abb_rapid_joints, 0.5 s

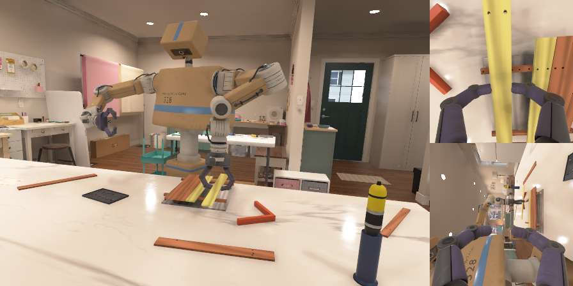R joints 67 64 -102 104 8 50 -119, 344 -147 266, 0 100 0, 0 0 -100, 30, tips 0 -23 130, 0 23 130. L joints 97 61 -126 115 -60 -11 -107, 297 390 57, 0 0 -100, 38 -93 0, 26, tips 0 21 129, 0 -21 130. Torso joints 513. Base. Camera 1051 898 378, -81 -56 -16, -58 82 4
T_ROB_R: MoveAbsJ [66.9,64.5,-102.1,104.4,8.0,50.3,-118.7], vmax, fine, tool0;
T_ROB_R: g_MoveTo 30.2;
T_ROB_R: Set_thumb [0.0,-23.4,130.2];
T_ROB_R: Set_index [0.0,23.4,130.5];
T_ROB_L: MoveAbsJ [96.5,61.0,-126.1,115.2,-60.1,-10.7,-107.1], vmax, fine, tool0;
T_ROB_L: g_MoveTo 25.5;
T_ROB_L: Set_thumb [0.0,21.4,129.1];
T_ROB_L: Set_index [0.0,-20.7,129.6];
Set_torso [513.3];
Set_base [0.0,0.0,0.0];

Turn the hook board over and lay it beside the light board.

T_ROB_R: g_MoveTo 30.4;
T_ROB_R: Set_index [0.0,23.6,130.6];
T_ROB_L: MoveAbsJ [95.9,62.8,-125.9,117.5,-58.4,-12.0,-107.3], vmax, fine, tool0;
T_ROB_L: g_MoveTo 11.0;
T_ROB_L: Set_thumb [0.0,9.5,122.8];
T_ROB_L: Set_index [0.0,-1.5,120.0];
Set_base [0.0,0.1,0.0];
